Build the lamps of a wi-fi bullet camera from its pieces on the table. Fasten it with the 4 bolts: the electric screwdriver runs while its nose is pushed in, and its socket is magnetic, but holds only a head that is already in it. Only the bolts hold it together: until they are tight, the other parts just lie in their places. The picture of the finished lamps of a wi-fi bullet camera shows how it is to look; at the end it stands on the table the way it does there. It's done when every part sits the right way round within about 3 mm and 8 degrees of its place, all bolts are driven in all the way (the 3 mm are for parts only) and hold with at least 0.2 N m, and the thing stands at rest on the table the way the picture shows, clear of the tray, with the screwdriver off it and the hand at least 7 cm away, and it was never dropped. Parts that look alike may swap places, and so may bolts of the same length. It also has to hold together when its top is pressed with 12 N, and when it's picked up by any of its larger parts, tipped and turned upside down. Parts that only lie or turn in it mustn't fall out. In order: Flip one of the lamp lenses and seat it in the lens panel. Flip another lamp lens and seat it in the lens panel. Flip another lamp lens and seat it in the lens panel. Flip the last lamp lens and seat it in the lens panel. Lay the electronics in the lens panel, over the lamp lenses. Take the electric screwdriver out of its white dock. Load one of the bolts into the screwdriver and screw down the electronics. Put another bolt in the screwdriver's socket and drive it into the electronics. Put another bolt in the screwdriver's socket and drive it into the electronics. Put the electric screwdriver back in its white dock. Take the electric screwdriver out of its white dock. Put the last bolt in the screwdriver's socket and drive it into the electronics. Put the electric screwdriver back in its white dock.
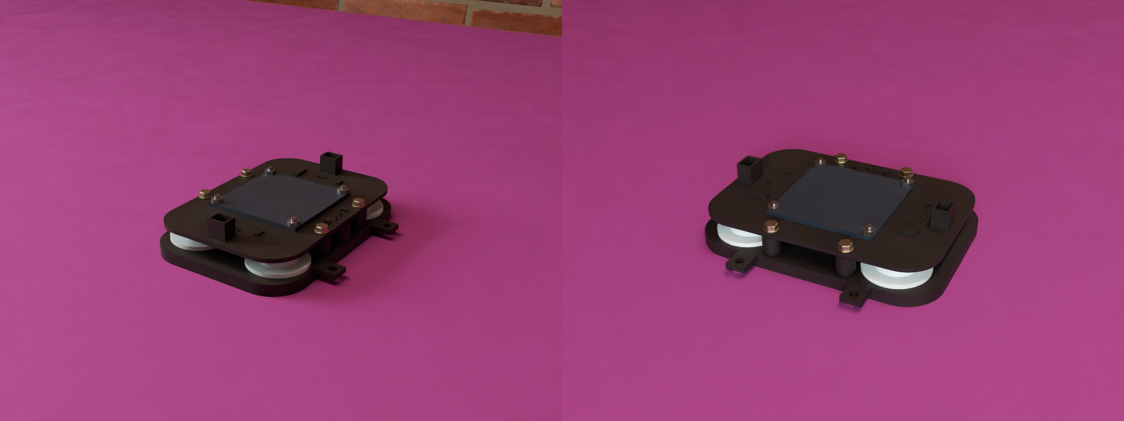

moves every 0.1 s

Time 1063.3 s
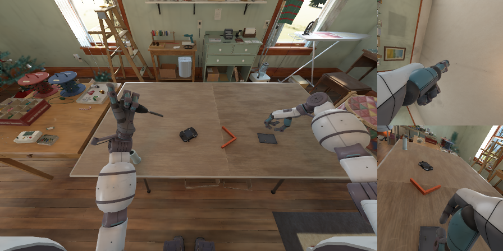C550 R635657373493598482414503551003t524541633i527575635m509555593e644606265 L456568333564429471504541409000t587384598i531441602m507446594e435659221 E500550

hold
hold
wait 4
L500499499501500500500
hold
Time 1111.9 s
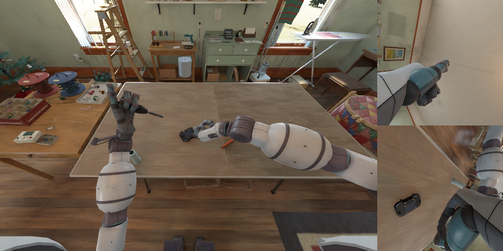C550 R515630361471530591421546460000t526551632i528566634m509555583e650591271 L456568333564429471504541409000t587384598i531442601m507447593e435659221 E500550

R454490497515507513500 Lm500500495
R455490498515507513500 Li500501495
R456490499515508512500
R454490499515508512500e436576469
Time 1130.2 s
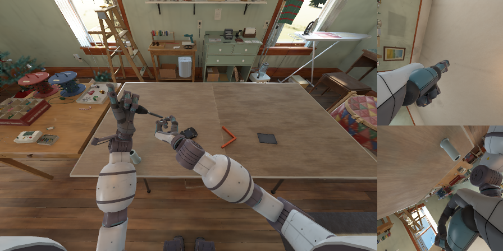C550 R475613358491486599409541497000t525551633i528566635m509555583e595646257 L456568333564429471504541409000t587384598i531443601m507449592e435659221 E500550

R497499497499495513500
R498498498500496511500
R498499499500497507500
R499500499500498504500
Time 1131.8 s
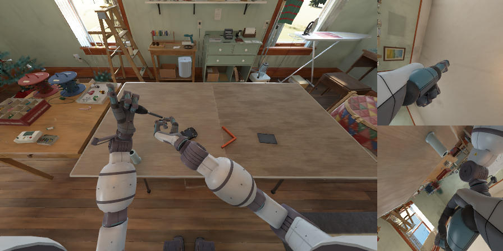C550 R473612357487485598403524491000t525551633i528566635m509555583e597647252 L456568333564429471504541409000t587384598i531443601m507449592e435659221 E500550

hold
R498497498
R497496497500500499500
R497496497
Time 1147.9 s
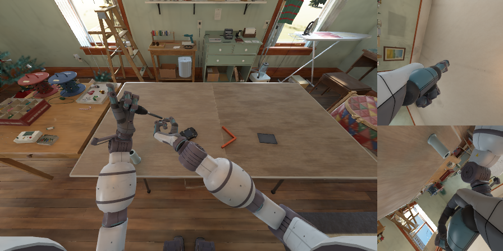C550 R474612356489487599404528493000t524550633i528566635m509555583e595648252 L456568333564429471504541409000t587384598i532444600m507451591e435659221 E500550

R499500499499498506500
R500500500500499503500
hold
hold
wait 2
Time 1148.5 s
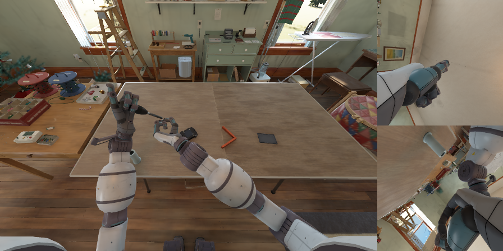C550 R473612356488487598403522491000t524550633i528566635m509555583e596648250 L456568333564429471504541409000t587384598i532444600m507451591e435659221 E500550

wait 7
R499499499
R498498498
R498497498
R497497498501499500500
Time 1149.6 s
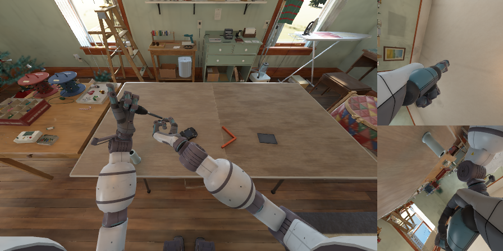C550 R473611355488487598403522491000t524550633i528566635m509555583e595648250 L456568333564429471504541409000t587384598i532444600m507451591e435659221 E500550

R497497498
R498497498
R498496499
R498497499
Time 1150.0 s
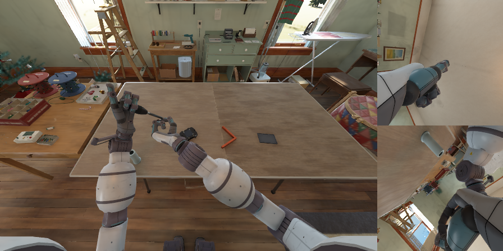C550 R472610355487486598403522490000t525550633i528566635m509555583e595648251 L456568333564429471504541409000t587384598i532444600m507451591e435659221 E500550

R497498499
R497499500
R497499500
hold
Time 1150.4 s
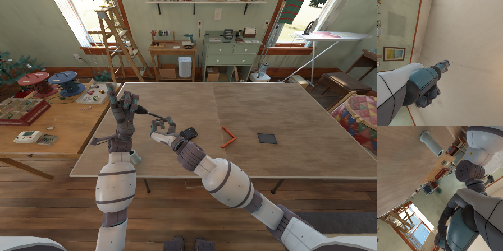C550 R471610355487486598403522490000t525550633i528566635m509555583e594649252 L456568333564429471504541409000t587384598i532444600m507451591e435659221 E500550

R498499499t501504498m500500499
R499499498
R499499498500501498500m500500498
R499498499501501497500m500500499
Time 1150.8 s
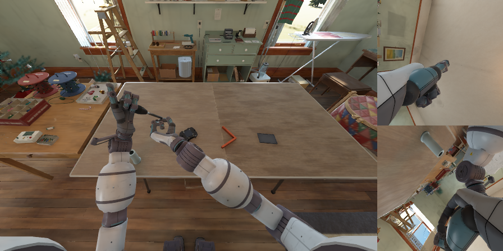C550 R470610354488486598403524491000t527550633i528566635m509555582e593649252 L456568333564429471504541409000t587384598i532444600m507451591e435659221 E500550

R499498500501501496500t499504498
R500498500501501495500t499505498i501496498m500500499
R500498500501502495500
R500498499501502494500m500501498
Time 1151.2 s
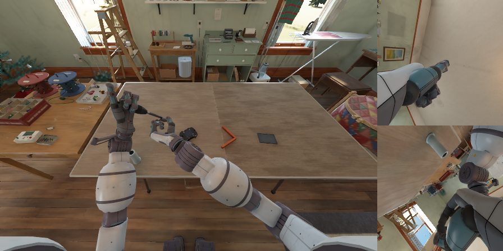C550 R470610354488485598405531493000t527550633i528566635m509555581e593648254 L456568333565429471504541409000t587384598i532444600m507451591e435659221 E500550

R499498499501502493500
R499498499501503492500t498505497
R499498499501503493500m500500499
R499497499500502495500
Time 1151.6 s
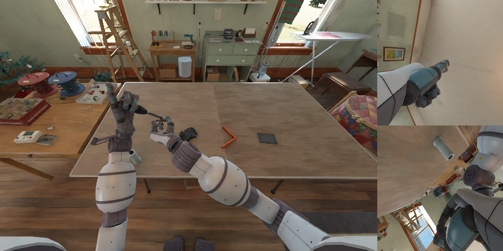C550 R470609354490485598409541497000t528551634i528566635m509556579e591648257 L456568333565429471504541409000t587384598i532444600m507451591e435659221 E500550

R499496499500501497500
R498496499500500498500
R498496498500500498500
R498496498t497505497
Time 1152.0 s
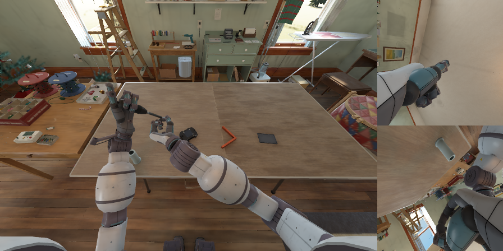C550 R470609354490485598410544498000t528550634i528566635m509556579e591647259 L456567333565430471504542409000t587384598i532444600m507451591e435659221 E500550

hold
R499496499
R500495498
hold
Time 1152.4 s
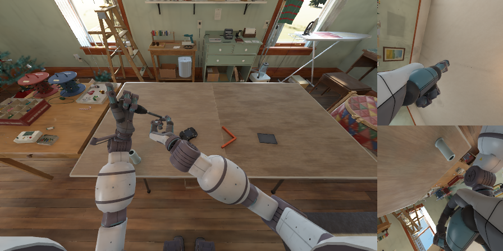C550 R470608354490485598410544498000t528550634i528566635m509556579e591647260 L456567333565430471504542409000t587384598i532444600m507451591e435659221 E500550

hold
hold
R498497499t496505497
R498498499
R498498499
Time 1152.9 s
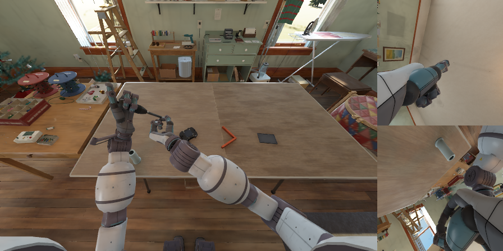C550 R470608354490485598410544498000t528550634i528566635m509556579e591647260 L456567333565430471504542409000t587384598i532444600m507451591e435659221 E500550

hold
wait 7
Rt495505497
hold
hold
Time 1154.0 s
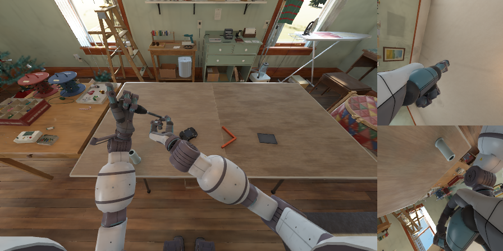C550 R470608354490485598410544498000t528550634i528566635m509556579e590647260 L456567333565430471504542409000t587384598i532444600m507451591e435659221 E500550

R500499499
R501501500
R503503501
R504504502i501495497
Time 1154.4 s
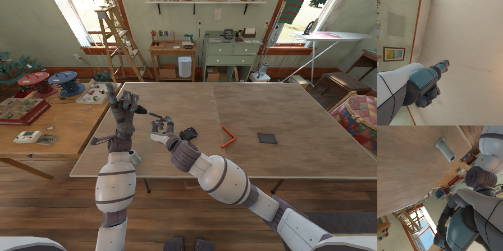C550 R471610355490485598410544498000t526551633i528566635m509556579e591647259 L456567333565430471504541409000t587384598i532444600m507451591e435659221 E500550

R505505502
R505506503t498503498i501495497
R507508503500501499500i500497498m500499502
R507508503m500499503 Lm500499494
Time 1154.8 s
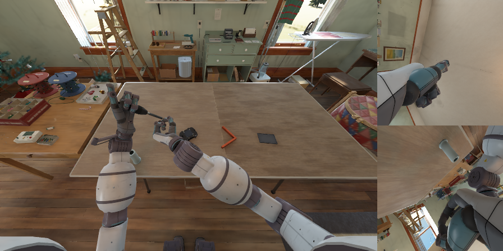C550 R473612356491485598410544498000t523551633i528566635m509555580e594646258 L456568333564429471504541409000t587384598i532445600m507451590e435659221 E500550

R505506503500500500500
R503504502t501503499m500500502
Li500501494
hold
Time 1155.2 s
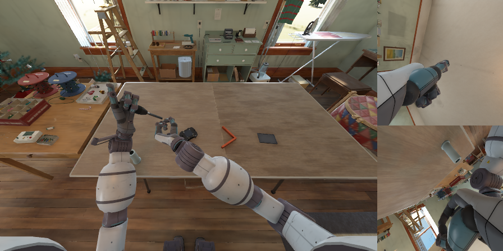C550 R474614356491485598410544498000t522551633i528566635m509555582e595646257 L456568333564429471504541409000t587384598i531445600m507451590e435659220 E500550

Rm500500501
Rt502503499
hold
hold
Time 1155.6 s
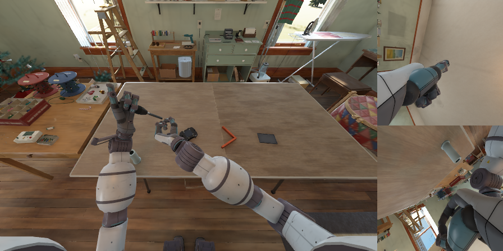C550 R474614356491485598410544498000t523551633i528566635m509555583e595646257 L456568333564429471504541409000t587384598i531445600m507451590e435659221 E500550

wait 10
Rt502503499
hold
hold
hold
hold
hold
Rt502503499
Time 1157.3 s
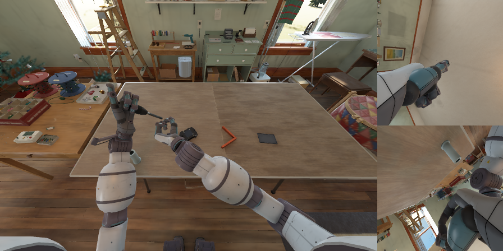C550 R474614356491485598410544498000t523551633i528566635m509555583e595646257 L456568333564429471504541409000t587384598i531445600m507451590e435659221 E500550

hold
hold
hold
hold
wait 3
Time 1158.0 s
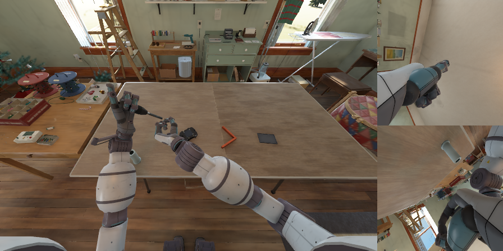C550 R474614356491485598410544498000t523551633i528566635m509555583e595646257 L456568333564429471504541409000t587384598i531445600m507451590e435659221 E500550

Rt503503499
hold
hold
Rt501503498
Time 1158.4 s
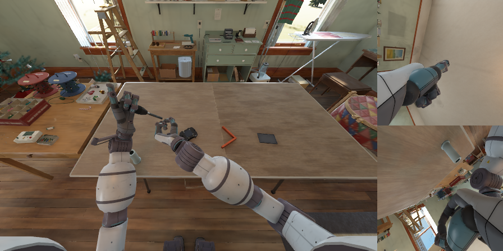C550 R474614356491485598410544498000t525551633i528566635m509555583e595646257 L456568333564429471504541409000t587384598i531445600m507451590e435659221 E500550

hold
hold
hold
hold
hold
hold
hold
hold
hold
hold
hold
hold
hold
hold
hold
hold
hold
hold
hold
hold
hold
hold
hold
hold
hold
hold
hold
hold
hold
hold
hold
hold
hold
hold
hold
hold
hold
hold
hold
hold
hold
hold
hold
hold
hold
hold
hold
hold
hold
hold
hold
hold
hold
hold
hold
hold
Rt500503499
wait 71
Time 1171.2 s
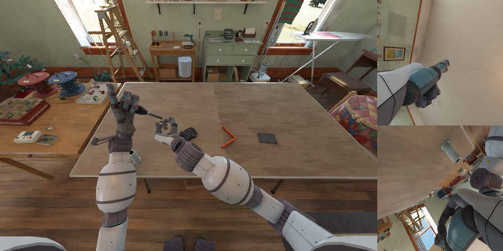C550 R474614356491485598410544498000t525551633i528566635m509555583e595646257 L456568333564429471504541409000t587384598i531445600m507451590e435659221 E500550

R500500500500500501500
R500500500500499502500
R500499499499498506500
R500499498498497510500
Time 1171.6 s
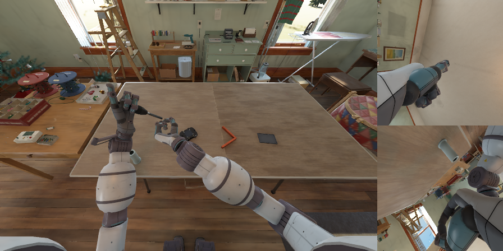C550 R474613356490486598408538496000t525551633i528566635m509555583e596646256 L456568333564429471504541409000t587384598i531445600m507451590e435659220 E500550

R499498498498497511500
R498498498499497511500
R498498499499497509500
R499500499499498505500
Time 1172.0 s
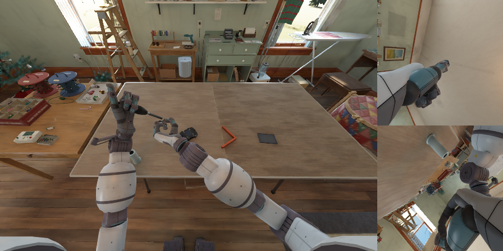C550 R473613356488486598403524491000t525551633i528566635m509555583e596648251 L456568333564429471504541409000t587384598i531445600m507451590e435659221 E500550

R500500500500499502500
hold
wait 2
Ri501496498
hold
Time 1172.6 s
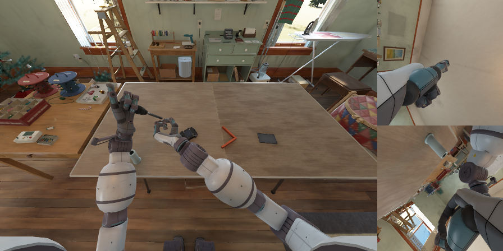C550 R473613356487486598403524491000t525551633i528566635m509555583e597648251 L456568333564429471504541409000t587384598i531445600m507451590e435659221 E500550

hold
hold
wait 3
R500499500
R499498500
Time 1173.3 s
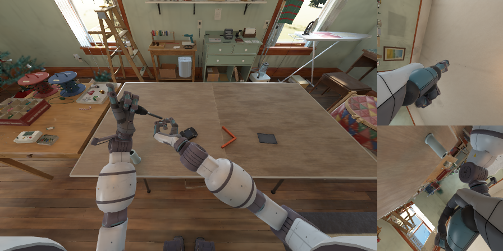C550 R473613356487486598403524491000t525551633i528566635m509555583e597648251 L456568333564429471504541409000t587384598i531445600m507451590e435659221 E500550

R498497499
R496496498
R496496498
R497497499
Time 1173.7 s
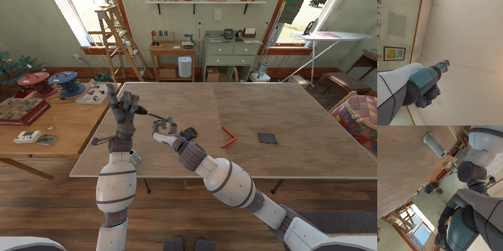C550 R472611355487486598403524491000t525551633i528566635m509555583e595648252 L456568333564429471504541409000t587384598i531445600m507451590e435659221 E500550

R498497499
R498497499
R498498499
R497499499
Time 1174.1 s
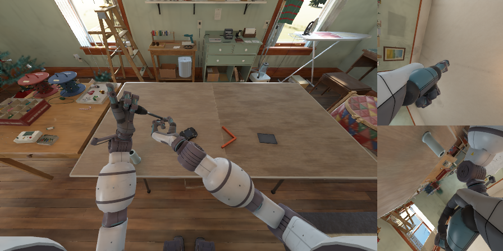C550 R471610355487486598403524491000t525551633i528566635m509555583e594648252 L456568333564429471504541409000t587384598i531445600m507451590e435659221 E500550

R497499499
hold
R499499499
R499499498
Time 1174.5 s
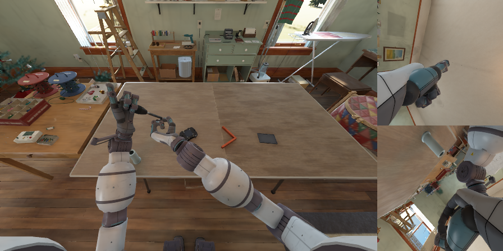C550 R470610355487486598403524491000t525551633i528566635m509555583e594648252 L456568333565429471504541409000t587384598i531445600m507451590e435659221 E500550

R499499498500501499500
R499499499500501498500
R499499499500501497500
R500499500501501495500
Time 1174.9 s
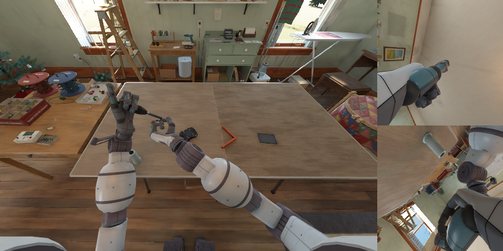C550 R470610355488486598404526492000t525551633i528566635m509555583e593648253 L456568333565430471504541409000t587384598i531445600m507451590e435659221 E500550

R500498500501502494500
R500498499501502494500
R500498499501502494500
R500498499501502493500
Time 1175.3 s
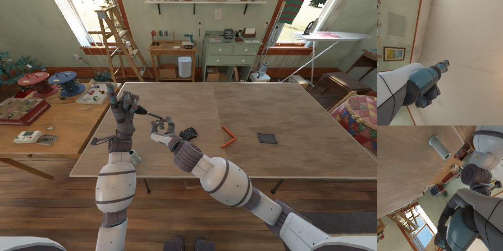C550 R470610354489485598406535495000t526551634i528566635m509555583e593647256 L456568333565429471504541409000t587384598i531445600m507451590e435659221 E500550

R500498499501503493500e494500505
R499497499501502493500
R498497499501501495500
R498497499500501498500
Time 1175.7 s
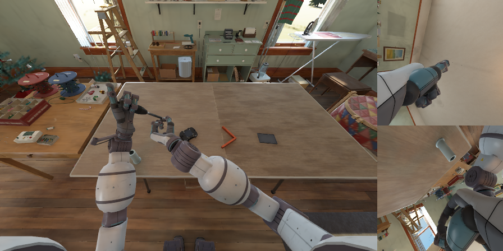C550 R470610354490485598410544498000t526550634i528566635m509555583e592647259 L456568333565429471504541409000t587384598i531445600m507451590e435659221 E500550

R498497499500501499500
R498496498
R498496499500500499500
R498496499
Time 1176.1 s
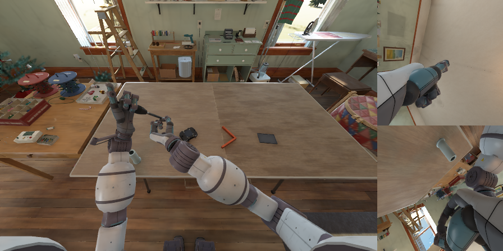C550 R470609354491485598411545499000t526550634i528566635m509555583e591647260 L456568333565430471504541409000t587384598i531445600m507451590e435659221 E500550

R499496499
R500495499t498503498m500500499
R500495498t498504498
Rt499503498i500498499 Lm500499494
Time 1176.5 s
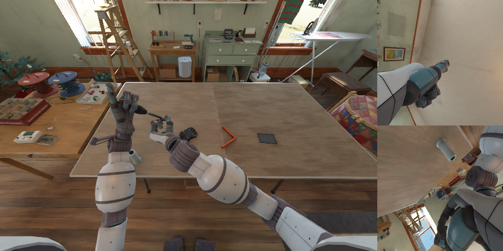C550 R470608354491485598411545499000t526551633i528565635m509555583e591647260 L456567333565430471504541409000t587384598i531445600m507451590e435659221 E500550

R498498498
R498498499m500500501
R498498499500500500500
R499497499
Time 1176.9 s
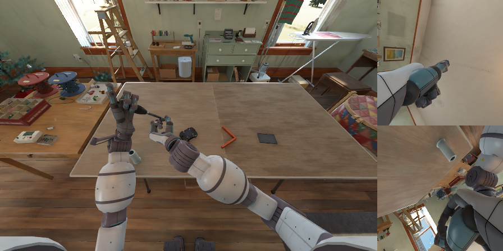C550 R470609354491485598411546499000t526551633i528565635m509555583e590647260 L456567333565430471504541409000t587384598i531445600m507452590e435659221 E500550

hold
hold
hold
hold
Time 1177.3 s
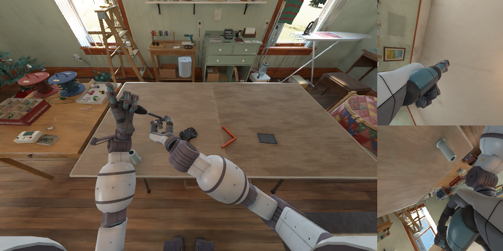C550 R470609354491485598411546499000t526551633i528565635m509555583e590647260 L456567333565430471504541409000t587384598i531445600m507452590e435659221 E500550

hold
hold
hold
hold
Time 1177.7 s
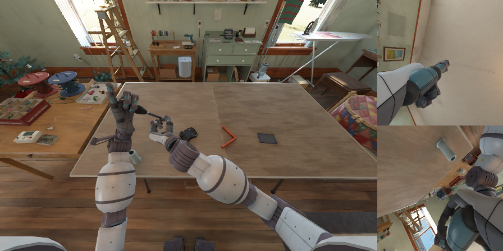C550 R470609354491485598411546499000t526551633i528565635m509555583e590647260 L456567333565430471504541409000t587384598i531445600m507452590e435659221 E500550

hold
hold
hold
hold
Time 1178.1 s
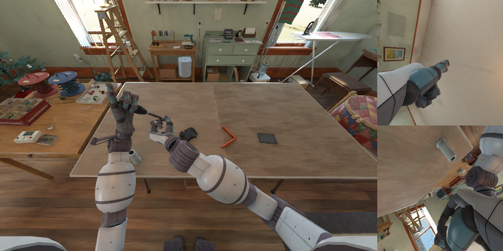C550 R470609354491485598411546499000t526551633i528565635m509555583e590647260 L456567333565430471504541409000t587384598i531445600m507452590e435659221 E500550

R500498499
R501500500
R503502501
R505503502
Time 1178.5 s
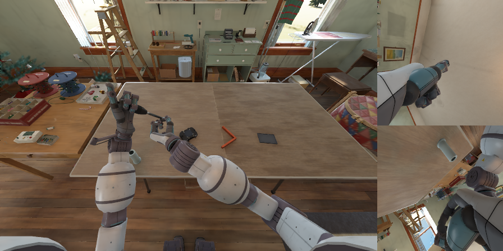C550 R471609354491485598411546499000t526551633i528565635m509555583e591647260 L456568333565430471504541409000t587384598i531445600m507452590e435659221 E500550

R506505503
R506508504
R507509504
R507509504
